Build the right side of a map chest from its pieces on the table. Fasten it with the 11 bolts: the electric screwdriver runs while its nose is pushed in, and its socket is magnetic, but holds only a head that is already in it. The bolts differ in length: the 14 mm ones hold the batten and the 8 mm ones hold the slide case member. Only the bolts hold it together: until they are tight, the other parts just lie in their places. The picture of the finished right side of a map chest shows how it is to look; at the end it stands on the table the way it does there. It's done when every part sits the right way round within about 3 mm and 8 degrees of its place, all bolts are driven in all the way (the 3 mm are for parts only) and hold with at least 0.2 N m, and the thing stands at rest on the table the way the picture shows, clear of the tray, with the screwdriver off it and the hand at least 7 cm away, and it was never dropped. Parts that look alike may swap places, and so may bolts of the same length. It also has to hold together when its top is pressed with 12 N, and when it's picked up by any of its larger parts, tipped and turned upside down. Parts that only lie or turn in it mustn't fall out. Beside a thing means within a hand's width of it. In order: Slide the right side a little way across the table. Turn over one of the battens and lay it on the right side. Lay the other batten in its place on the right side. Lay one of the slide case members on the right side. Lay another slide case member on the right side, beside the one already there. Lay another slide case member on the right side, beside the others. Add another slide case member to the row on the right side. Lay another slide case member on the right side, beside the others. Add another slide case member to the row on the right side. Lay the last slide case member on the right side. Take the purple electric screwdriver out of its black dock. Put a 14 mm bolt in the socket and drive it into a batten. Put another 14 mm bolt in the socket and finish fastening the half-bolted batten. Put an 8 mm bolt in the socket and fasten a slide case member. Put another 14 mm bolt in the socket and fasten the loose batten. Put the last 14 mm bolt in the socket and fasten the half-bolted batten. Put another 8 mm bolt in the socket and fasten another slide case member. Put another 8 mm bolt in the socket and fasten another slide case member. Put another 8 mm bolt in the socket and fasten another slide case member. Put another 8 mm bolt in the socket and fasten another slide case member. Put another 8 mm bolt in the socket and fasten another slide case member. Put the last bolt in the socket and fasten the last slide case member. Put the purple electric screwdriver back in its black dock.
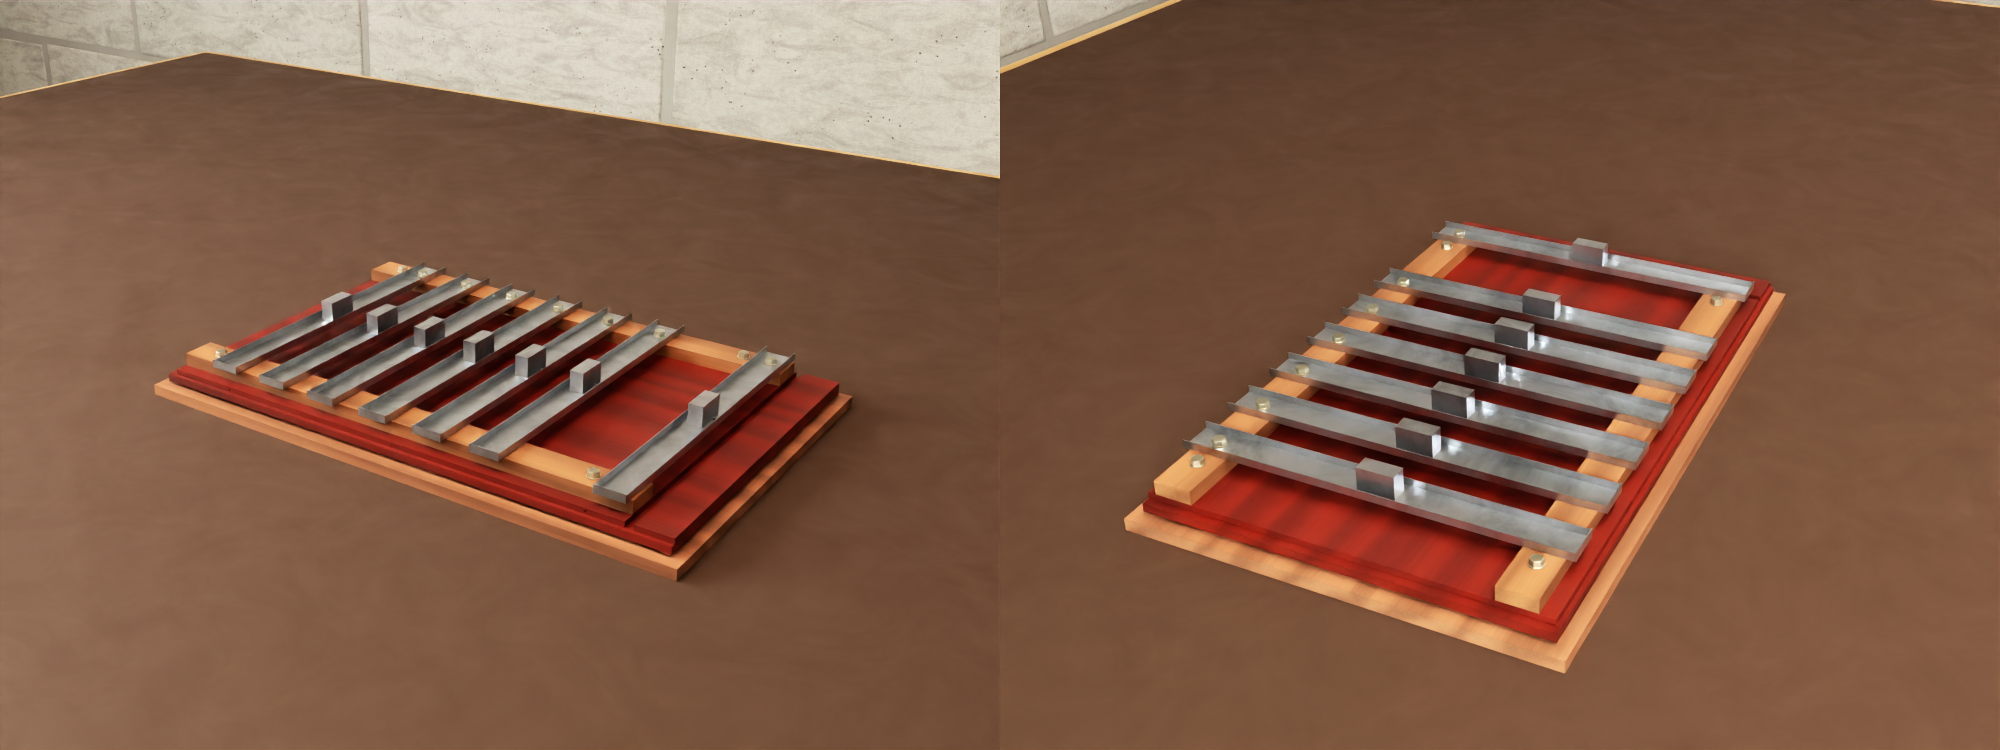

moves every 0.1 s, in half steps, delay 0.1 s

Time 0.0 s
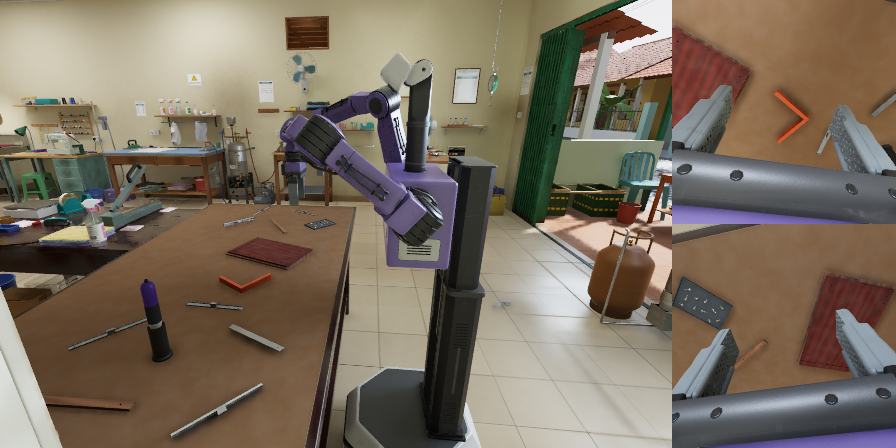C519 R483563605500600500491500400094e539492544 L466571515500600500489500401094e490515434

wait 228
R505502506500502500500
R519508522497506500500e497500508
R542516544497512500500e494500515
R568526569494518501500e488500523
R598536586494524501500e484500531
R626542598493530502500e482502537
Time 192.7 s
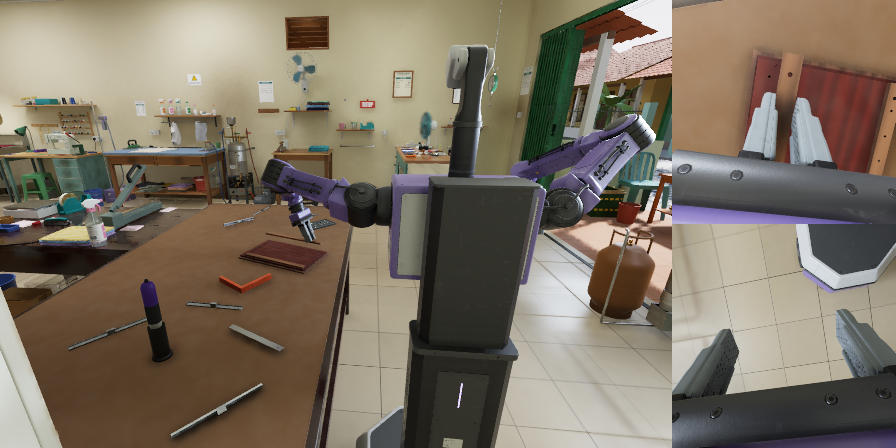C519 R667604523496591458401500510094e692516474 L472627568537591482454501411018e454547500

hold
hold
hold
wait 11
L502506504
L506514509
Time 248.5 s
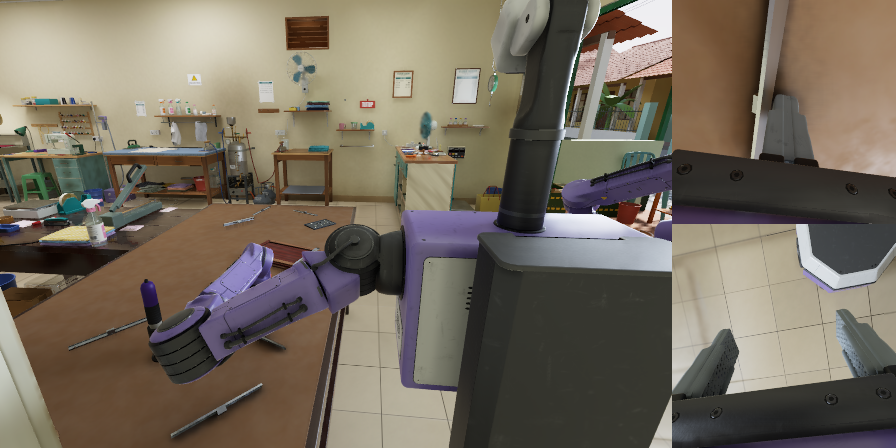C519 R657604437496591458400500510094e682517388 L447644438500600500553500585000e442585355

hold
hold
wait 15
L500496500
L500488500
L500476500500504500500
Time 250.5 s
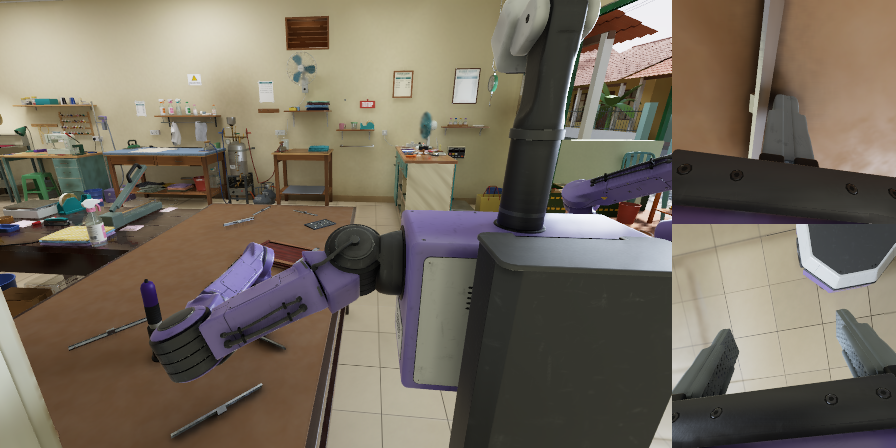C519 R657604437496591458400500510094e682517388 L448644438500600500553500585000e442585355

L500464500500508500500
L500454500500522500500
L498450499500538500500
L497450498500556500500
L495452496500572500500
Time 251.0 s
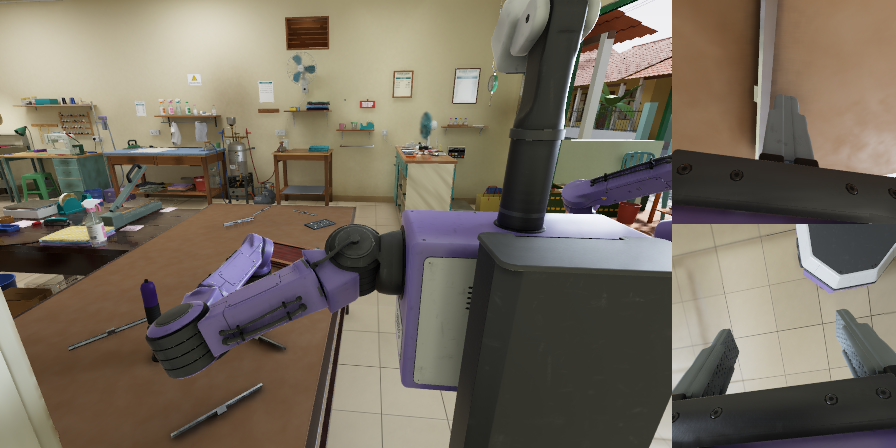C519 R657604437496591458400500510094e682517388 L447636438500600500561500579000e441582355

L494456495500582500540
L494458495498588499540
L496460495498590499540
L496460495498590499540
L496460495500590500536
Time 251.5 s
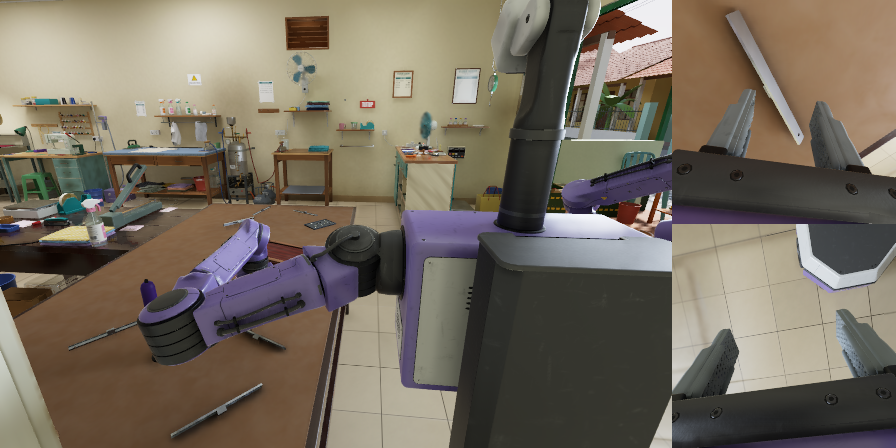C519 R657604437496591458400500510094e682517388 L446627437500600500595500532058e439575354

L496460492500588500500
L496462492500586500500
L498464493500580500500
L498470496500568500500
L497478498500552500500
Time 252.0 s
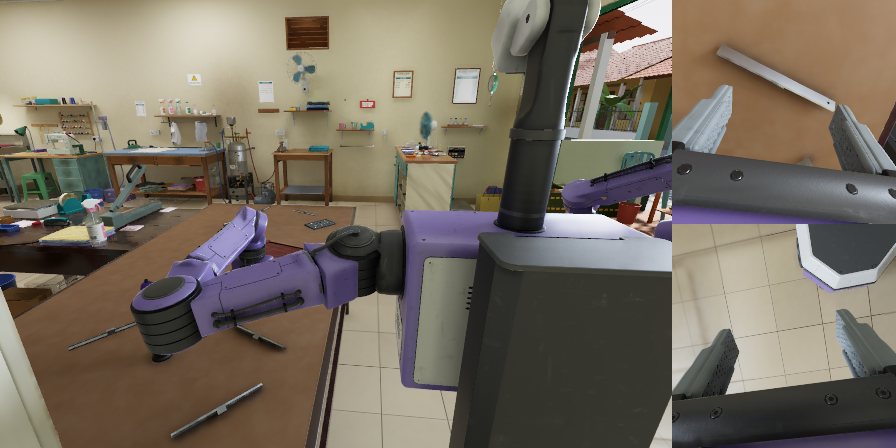C519 R657604437496591458400500510094e682516388 L446618436501600500595499469094e439569353

L498486499500532500500
L498492499500516500500
hold
hold
hold
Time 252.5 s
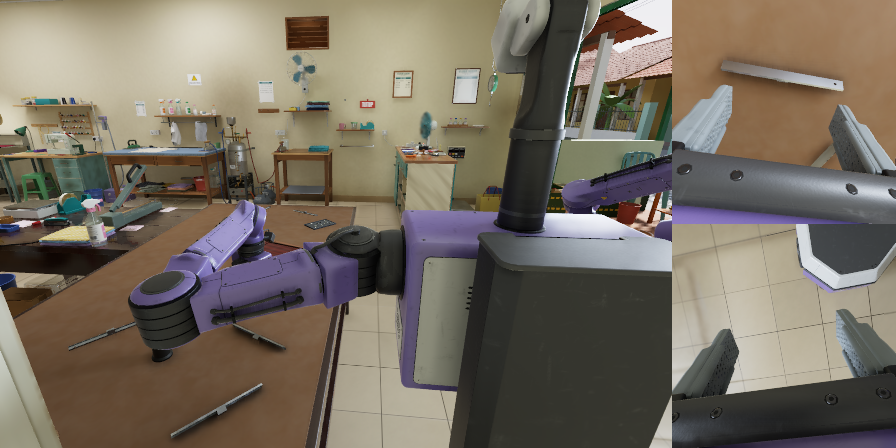C519 R657604437496591458400500510094e682516388 L445615436501600500585500447094e439567352

hold
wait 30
L501502498500504500460
L502504497500512500460
L503510492500528500460
L505516486500548500460
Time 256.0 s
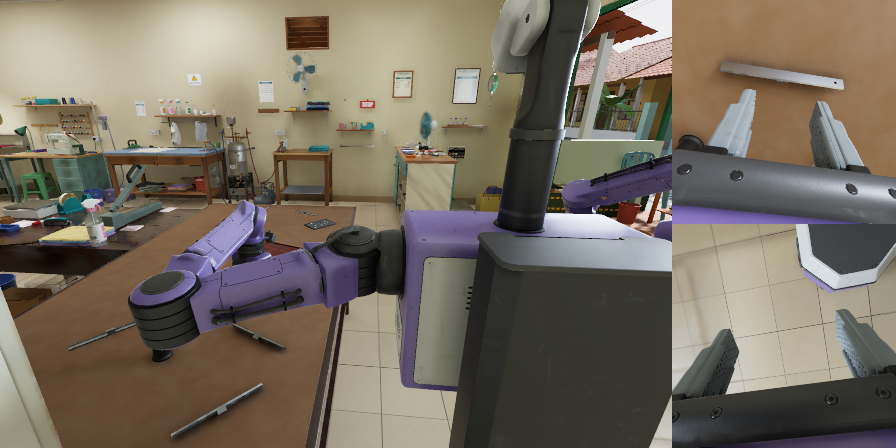C519 R657604437496591458400500510094e682517388 L445616436501600500583500444040e439567352

L507524480500568500463
L509532474500584500500
L511538473500594500500
L512542471500600500500
L512546471500602500500
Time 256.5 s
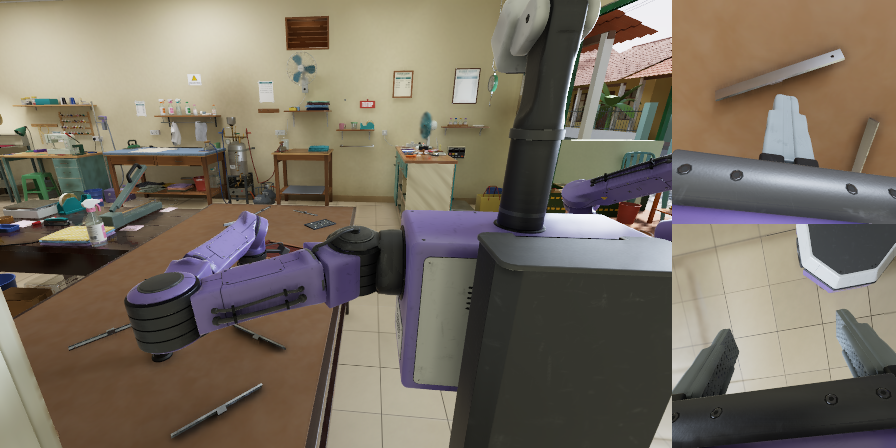C519 R657604437496591458400500510094e682517388 L447622431500600500542500409000e440565348

L512548471500602500500
L509550472500600500500
L508552473500594500500
L508554476500582500500
L508554483500564500500
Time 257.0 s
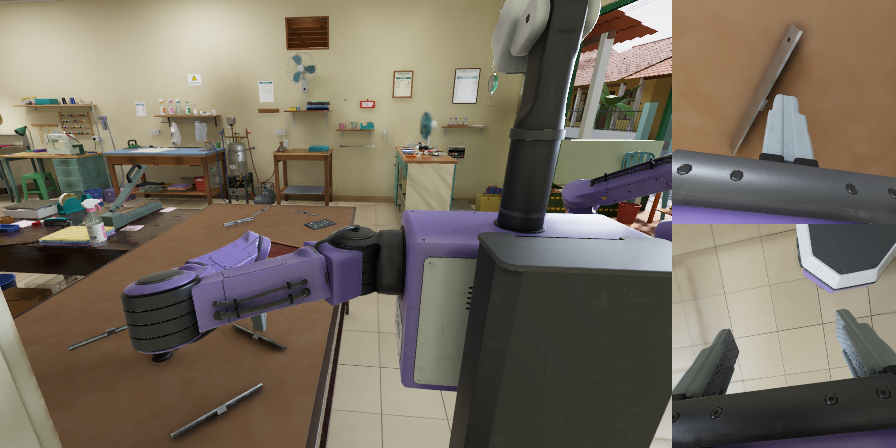C519 R657604437496591458400500510094e682517388 L450632426500600500470500404000e442562343

L504550491500544500500
L504542498
L505530504
L508518509500502500500
L511508516
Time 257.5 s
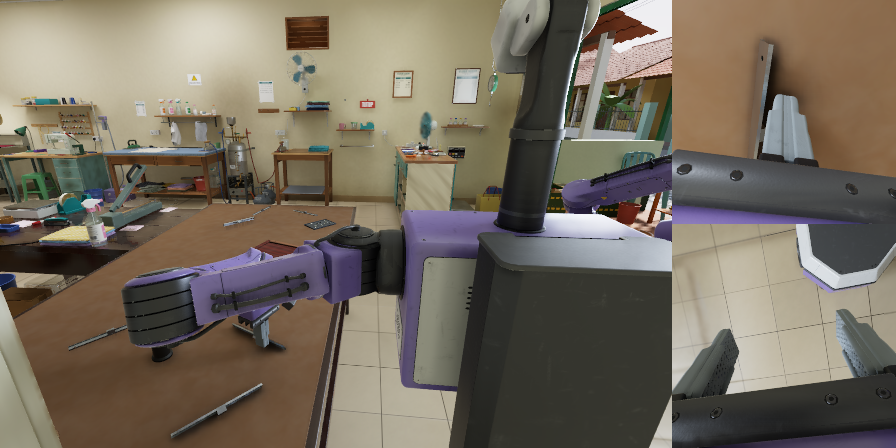C519 R657604437496591458400500510094e682517388 L451641424500600499447499415000e442561344

L513502520
L513500522
L515498524
L515498524500500500530
L513498522
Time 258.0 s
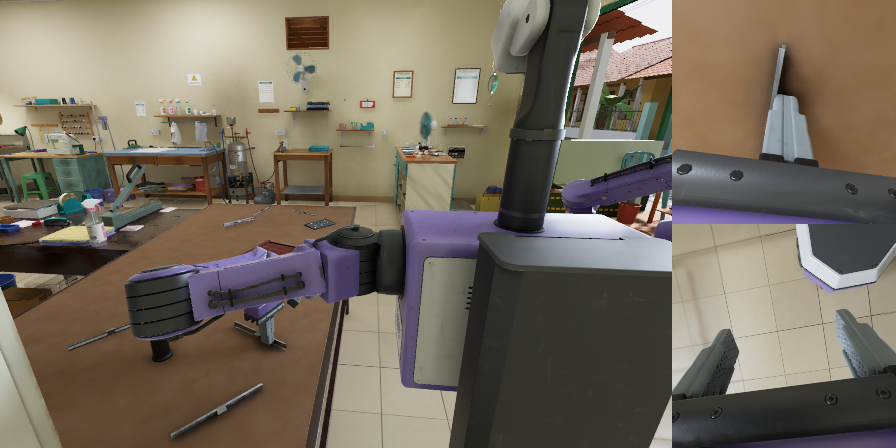C519 R657604437496591458400500510094e682517388 L454642428500600499447499415000e440562349

L512500521
L510500517
L507500510
hold
hold
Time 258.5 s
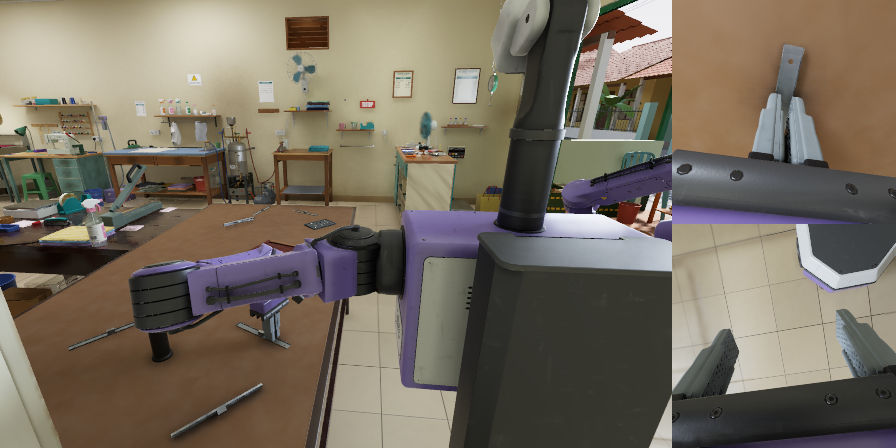C519 R657604437496591458400500510094e682517388 L456642432500600499447499415024e438563354

hold
hold
hold
hold
hold
hold
hold
hold
hold
hold
hold
hold
hold
L502500501
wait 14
L500504500
L500508500
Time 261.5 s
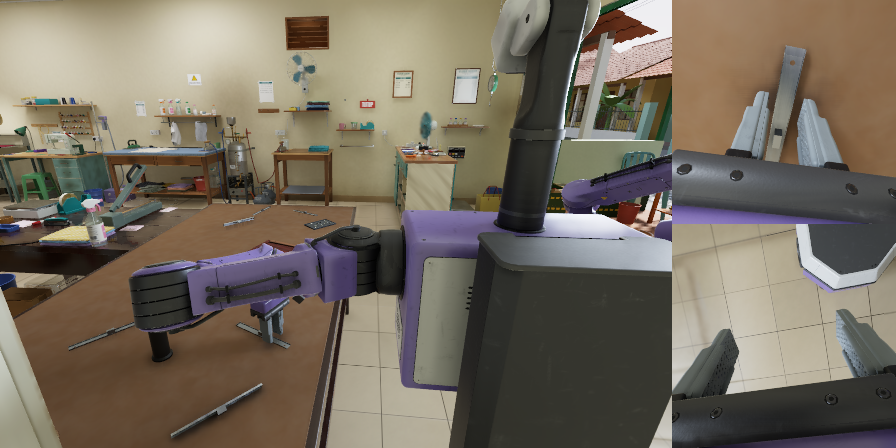C519 R657604437496591458400500510094e682517388 L456642432500600499447499415030e438563354

L500512500
L499512502
L500512500
L500510500
L503510500
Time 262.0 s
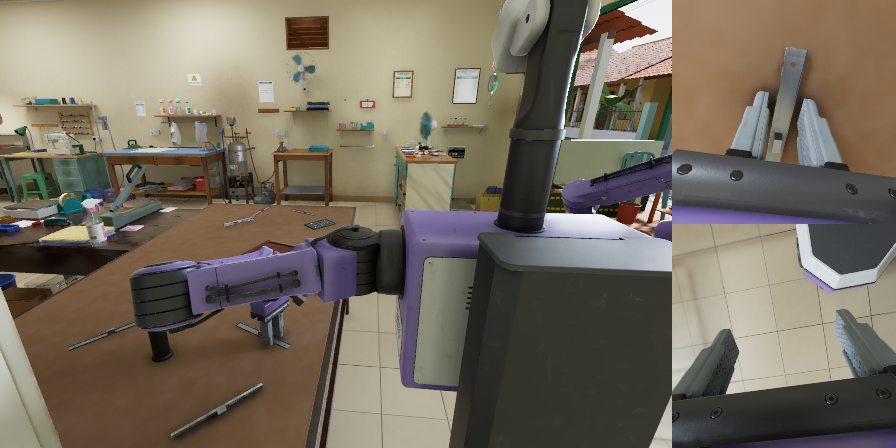C519 R657604437496591458400500510094e682517388 L456644433500600499447499415030e437563355

L502508501
L500500500
hold
hold
hold
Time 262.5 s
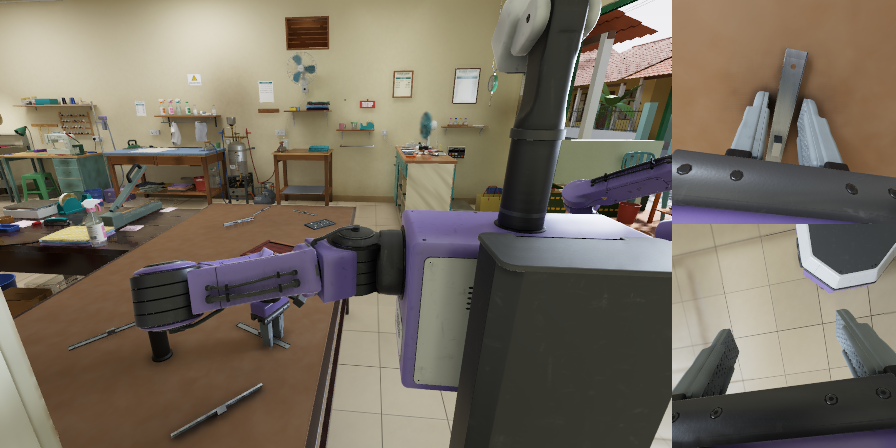C519 R657604437496591458400500510094e682517388 L456645432500600499447500415030e437563355

hold
hold
L500500500500500500470
hold
hold
hold
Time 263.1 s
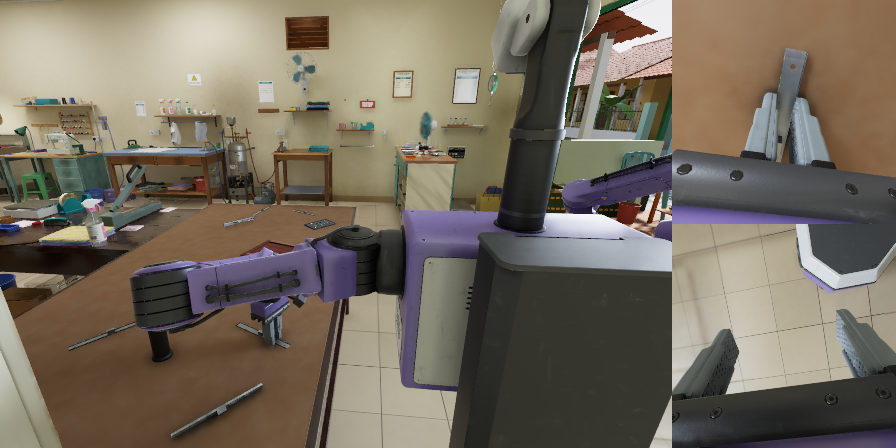C519 R657604437496591458400500510094e682516388 L456645432500600499447500415016e437563355

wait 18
L500498500
L500490500
L500482500
L500466500
L500452500500496500500
L500446507500484500500
L501450516500470500500
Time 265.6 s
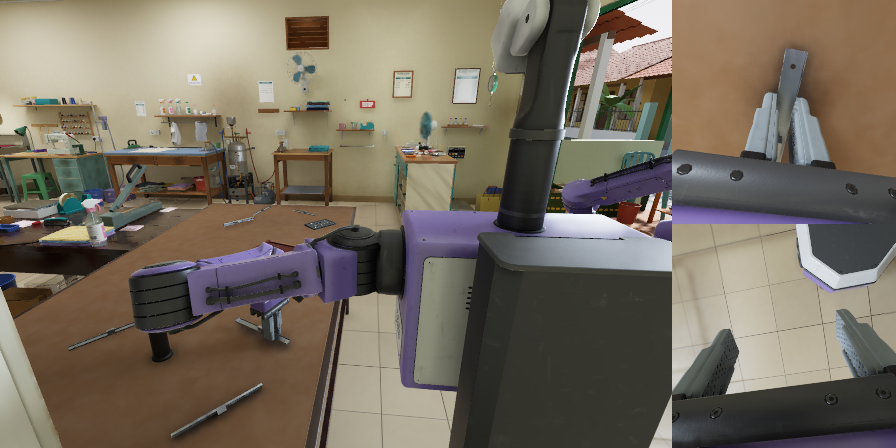C519 R657604437496591458400500510094e682517388 L456640432500600500447500415016e438562353

L500464530500450500500
L497476540500432500500
L495488549500418500500
L496494552500410500500
L496496555500408500500
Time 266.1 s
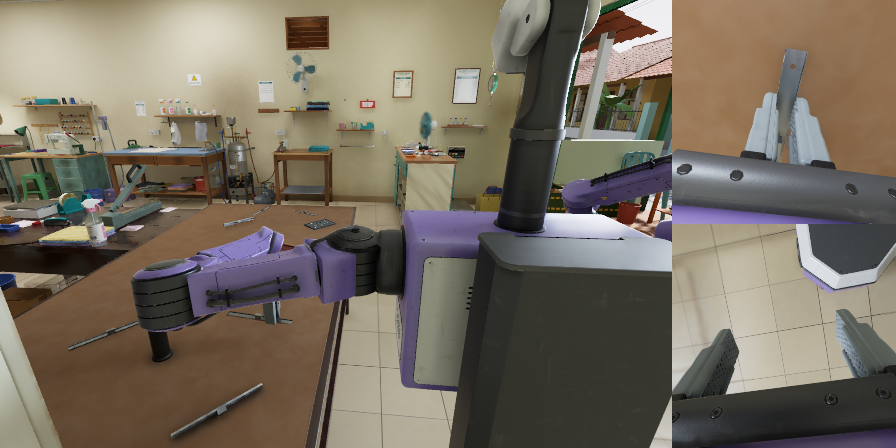C519 R657604437496591458400500510094e682516388 L456632439500600499482499402016e437564358

L496496555500408500500
L498496556500408500500
L498496556502408501500
L498496556502406501500
L498498556502406501500
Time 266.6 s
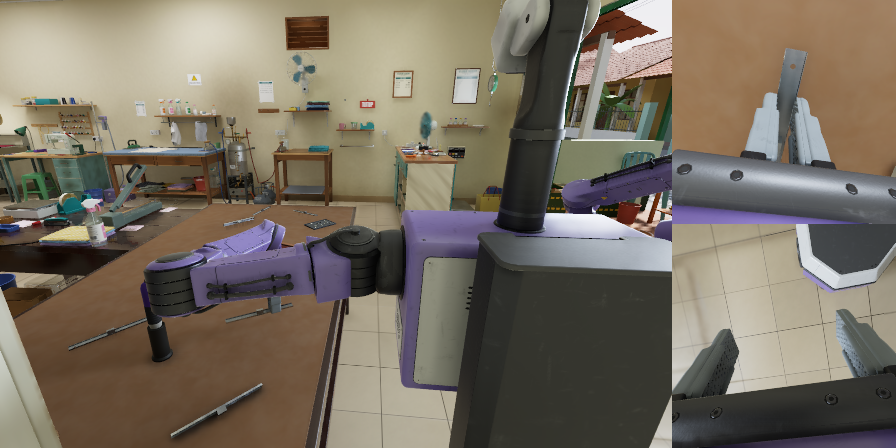C519 R657604437496591458400500510094e682516388 L455632450501600499548499412016e434566370

L497498558502406501500
L495498559502408501500
L495496559502408501500
L497494558501408498500
L498494556501406498500
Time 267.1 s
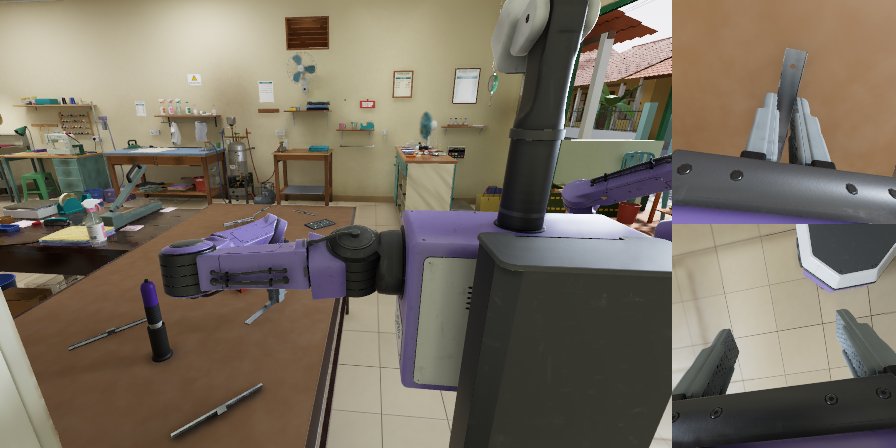C519 R657604437496591458400500510094e682516388 L453631462500600500593500462016e434565382

L499496554500406500500
L499498554502406501500
L499498554502408501500
L498498556502406501500
L496498555500406500500
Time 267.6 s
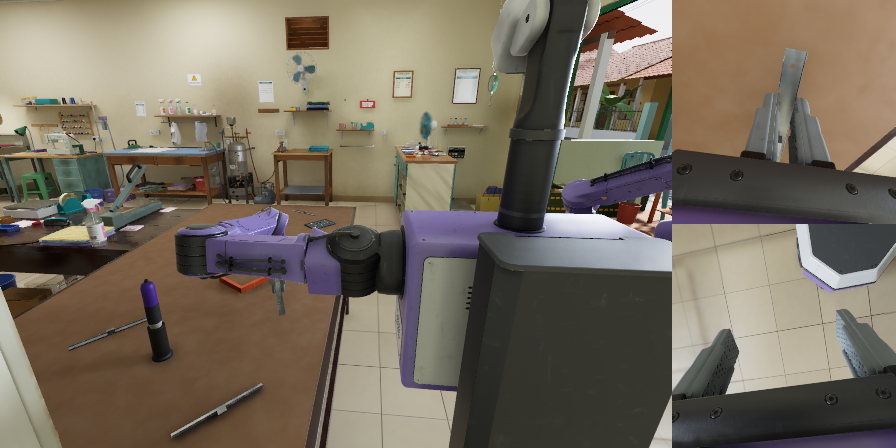C519 R657604437496591458400500510094e682517388 L453631474500600500596500530016e436561393

L496498555500406500500
L496500555500408500500
L496500555502408501500
L496500555502408501500e523498550
Re500500500 L496498555502406501500
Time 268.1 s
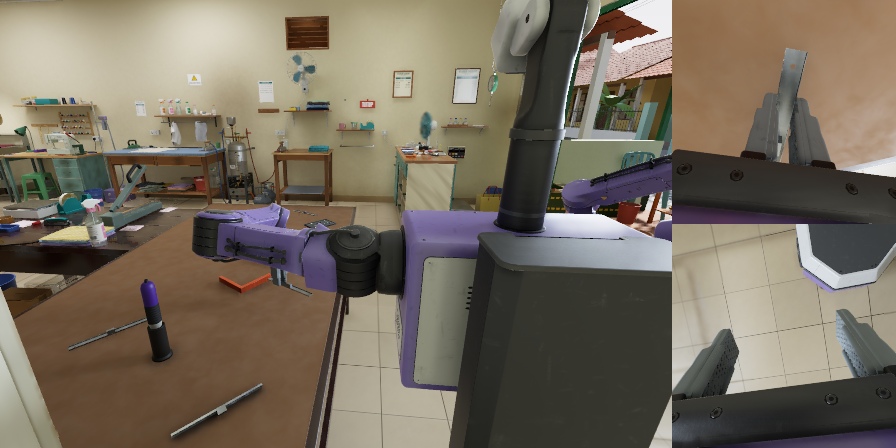C519 R657604437496591458400500510094e682516388 L452631485500600500555500583016e439558405

L498496556500406500500e527502551
Re502494504 L498496556500406500500
L496502555500408500500e531510551
Re500494503 L495498556502408501500
L493500555502408501500e534512548
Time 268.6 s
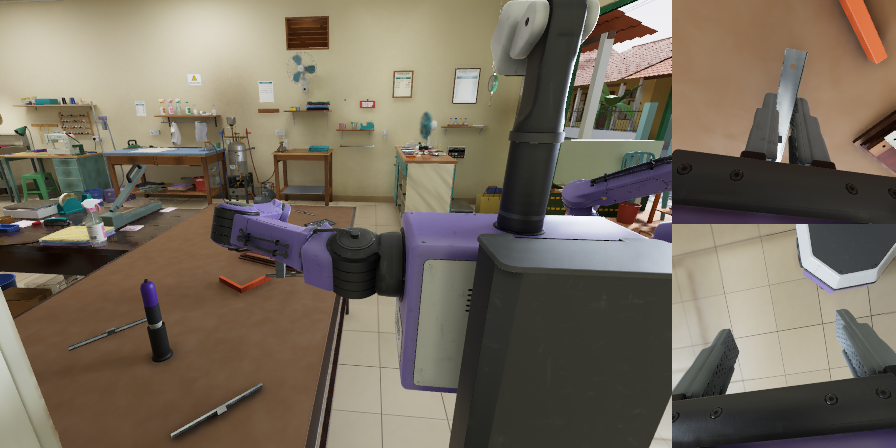C519 R657603437496591458400500510094e682517387 L452630497500600499490501599016e445557416

L496496555502406501500
L497500553500408500500
L497500550500412500500
L498500546502422501500
L499500534502438501500
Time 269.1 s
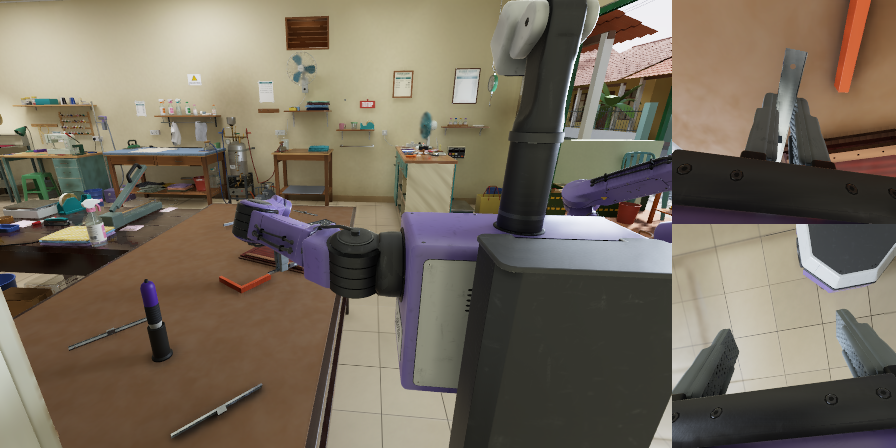C519 R657604437496591458400500510094e682517387 L451630509500600499430501571016e454559427

L499498524502456501500
L500498513501476498500
hold
hold
hold
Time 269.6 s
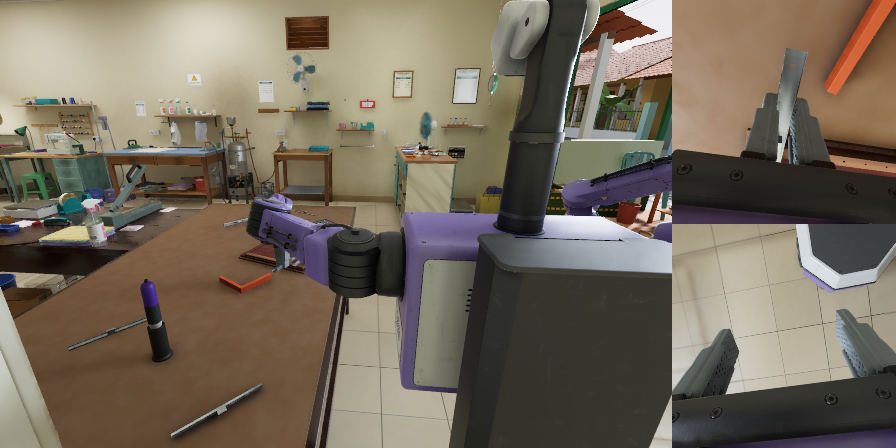C519 R657604437496591458400500510094e682517387 L451630514500600499411500546016e459560432

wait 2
B501500500
B510500500
L500500500500498500500 B525500500
L499502504 B541500500
B552500499
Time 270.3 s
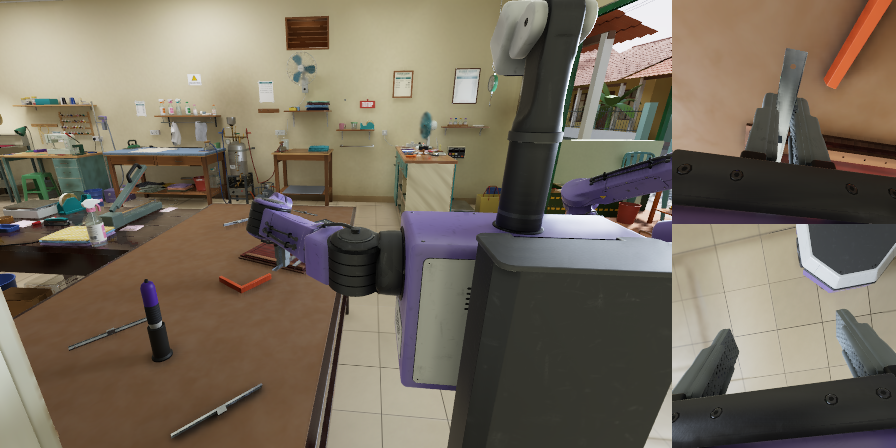C519 R657603440496591459400500510094e682517392 L451629517500600500411500546016e459560436

B557500499
R502500501 L503502502 B555500499
R500498497 L500498497 B546500500
B532500500
B515500500
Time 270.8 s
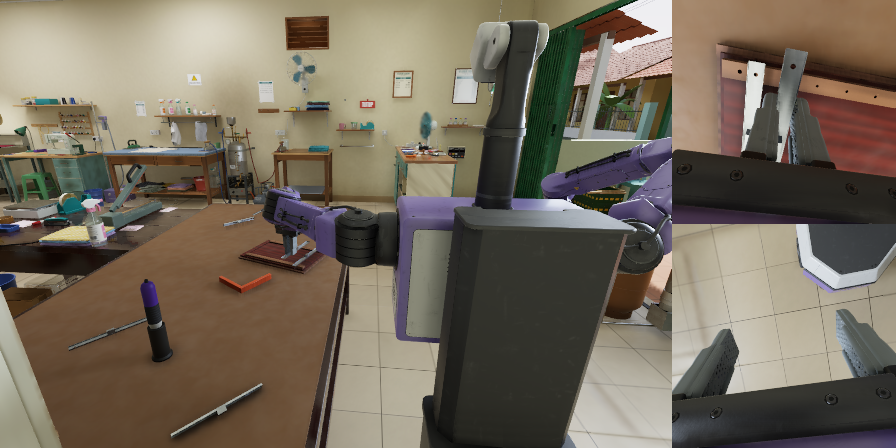C519 R661604467496590458400500510094e685517417 L455631544500600499411501545016e462560462

hold
hold
hold
hold
hold
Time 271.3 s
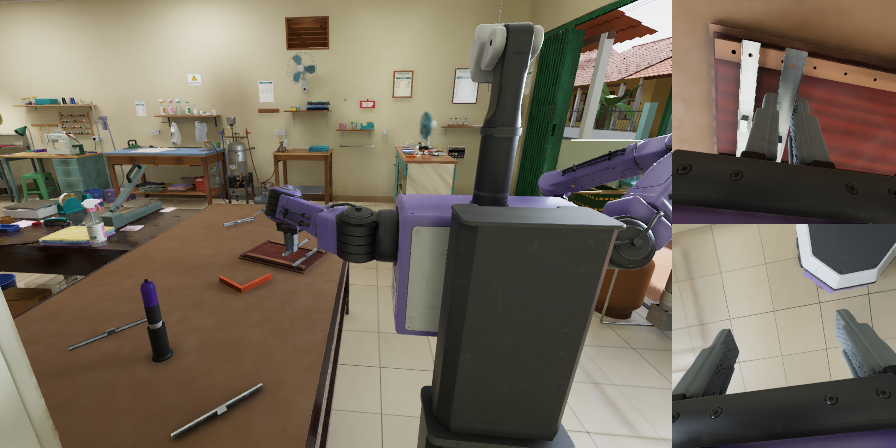C519 R661603470496591458400500510094e686517421 L455630547500600500411500545016e463560466

hold
hold
hold
hold
hold
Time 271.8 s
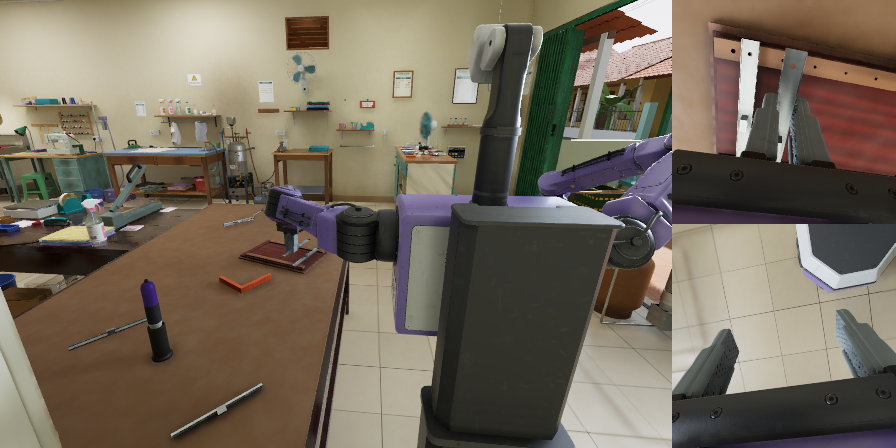C519 R661604470496591458400500510094e686517421 L455630547500600499411500545016e463560466

hold
hold
hold
hold
hold
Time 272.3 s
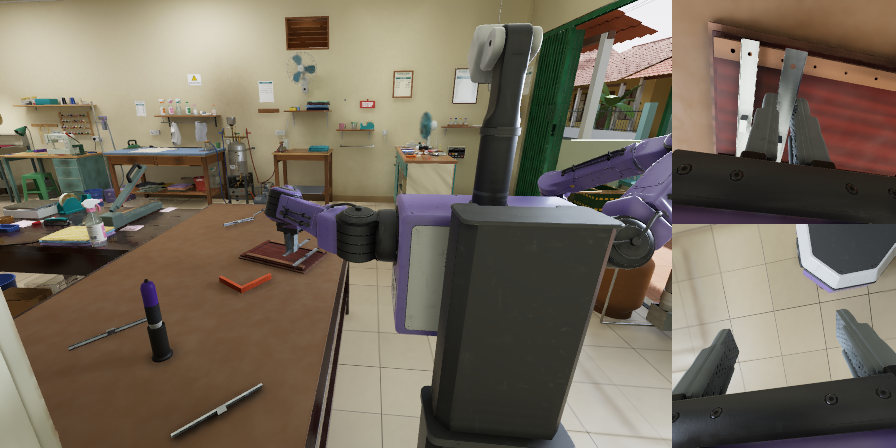C519 R661604470496591458400500510094e686517421 L455630548500600499411500545016e463560466

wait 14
L503506500
L506514499
L510526500
L513536502
L512538504
L509536502
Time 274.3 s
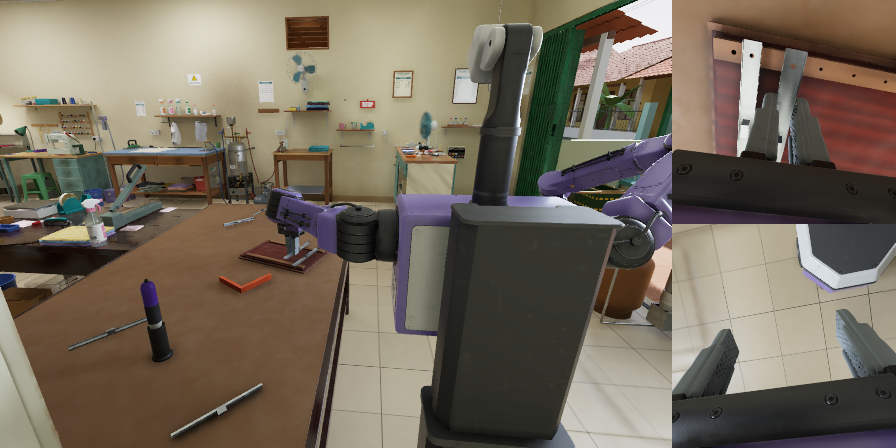C519 R661604470496591458400500510094e686517421 L456634548500600499411500545016e463562467

L503524502
L500514500
L500506500
L500502500
hold
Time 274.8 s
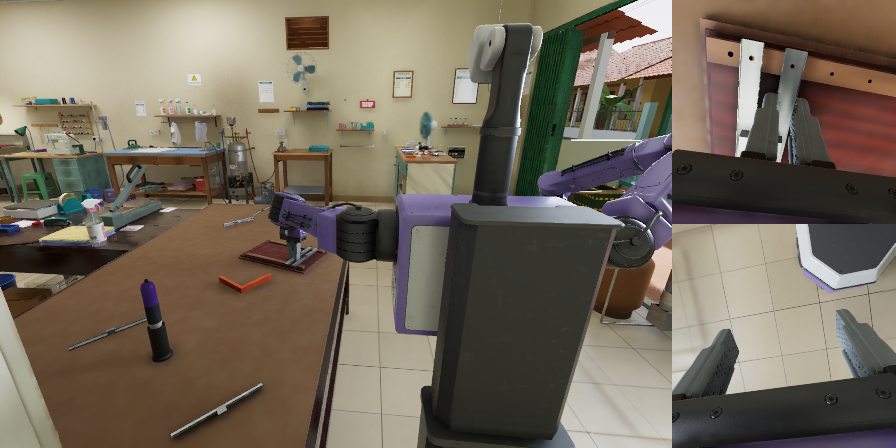C519 R661604470496591458400500510094e686517421 L457639548500600499411500545016e464564468

hold
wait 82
L500500500500500500515
L500500500500500500504
hold
hold
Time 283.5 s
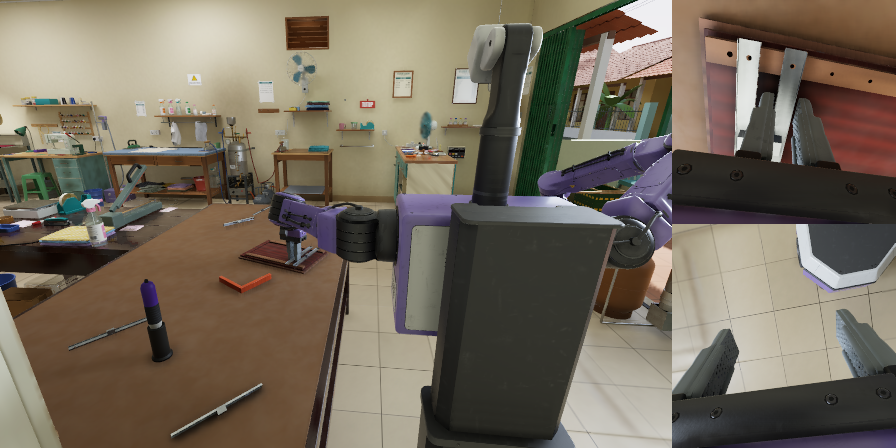C519 R661604470496591458400500510094e686517421 L457639548500600499411500545020e464564468

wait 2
L500498500
L500494500
L500490500
L498482499
L498470499
L500456497
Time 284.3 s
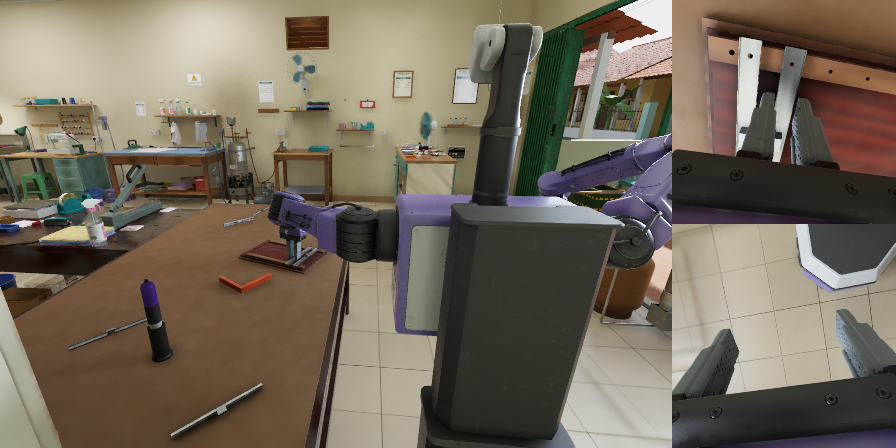C519 R661604470496591458400500510094e686517421 L457637548500600500411500545020e464564467

L501448498
L501452498
L500462500
L500478500
hold
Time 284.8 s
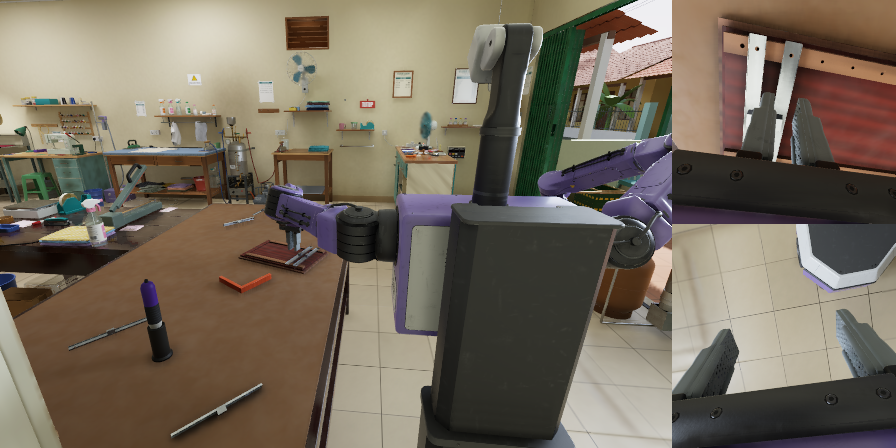C519 R661604470496591458400500510094e686517421 L457628548500600500411500545020e462559466

hold
hold
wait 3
B507500500
B521500500
B538500500
